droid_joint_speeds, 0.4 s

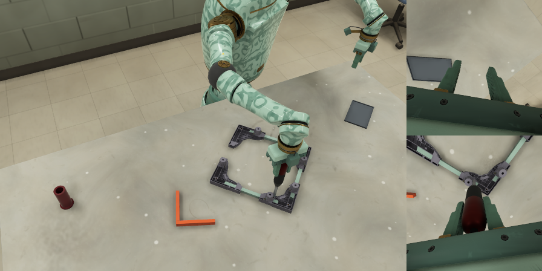R joints 116 59 -105 54 133 -110 61, 568 -548 190, 1 0 -100, 51 86 0, 32. L joints 101 43 -87 101 126 -112 95, 522 199 151, 0 -1 -100, 0 100 -1, 46. Torso joints 236. Base. Camera 774 -1204 1086, -41 51 -75, 78 63 0

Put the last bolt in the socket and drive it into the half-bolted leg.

[0.00, 0.01, 0.00, 0.03, 0.00, 0.00, 0.02, 1.00, 0.00, 0.00, 0.00, 0.00, 0.00, 0.00, 0.00, 0.58, 0.000, 0.000, 0.000, 0.000]
